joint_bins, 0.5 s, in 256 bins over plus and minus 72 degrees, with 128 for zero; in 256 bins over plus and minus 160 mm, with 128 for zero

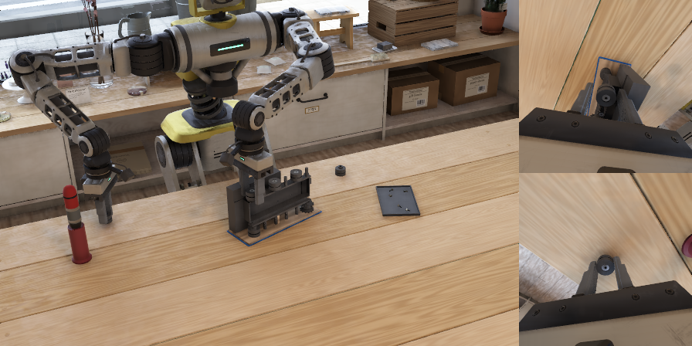R joints 86 108 -119 128 -110 64 -30, 214 -424 784, 0 0 -100, 81 -59 0, 29. L joints 91 -13 -100 54 -83 82 -11, 463 -120 880, -1 0 -100, -98 -21 1, 44. Torso joints 375. Base. Camera 1830 -756 1752, -79 38 -47, 45 89 -4

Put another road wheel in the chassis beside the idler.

133 119 148 133 144 149 125 44 132 129 130 130 130 131 128 91 128 128 128 128
